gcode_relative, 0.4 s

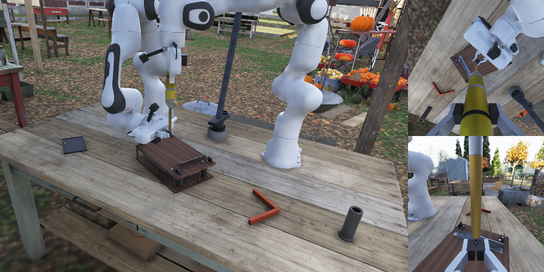R 436 -26 177, 0 100 0, 100 0 0, 2. L 436 -20 398, 0 1 -100, -75 -66 -1, 34. Camera 1263 511 648, -82 -38 -43, -45 89 8

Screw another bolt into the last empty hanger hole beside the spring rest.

T1 G91 G1 X-0.1 Y-1.4 Z7.1 A0.0 B0.1 C0.0 S5.3
T2 G91 G1 X0.0 Y0.0 Z0.0 A0.0 B0.0 C0.0 S0.0
